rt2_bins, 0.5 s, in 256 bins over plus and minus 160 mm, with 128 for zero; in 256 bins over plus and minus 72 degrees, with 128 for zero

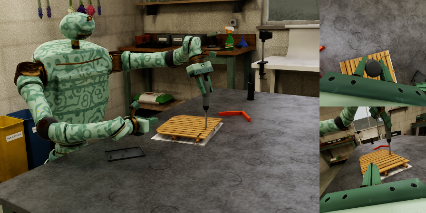R 609 47 870, -9 99 -11, 100 9 0, 2. L 705 276 965, 43 -4 -90, -10 -100 0, 34. Base. Camera 1631 -921 1314, -69 68 -26, 71 71 -4

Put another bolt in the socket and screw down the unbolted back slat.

0 128 128 128 128 128 128 255 128 129 143 127 128 131 199 128 128 128
